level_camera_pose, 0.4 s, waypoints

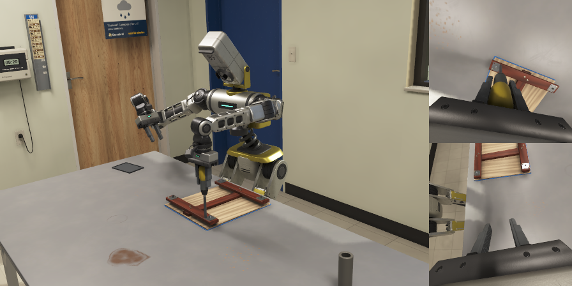R -305 566 2029, 41 82 -40, -70 0 -71, 40. L -68 594 1500, -2 100 -1, -72 -1 69, 34. Base. Camera 1529, -1 29 96, 100 5 0
R424642757541582460430500429040 L483648625498600499428499569034 B500500500

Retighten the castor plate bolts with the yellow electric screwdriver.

R424642757541582460430500428040 L483650625499600500428500570000
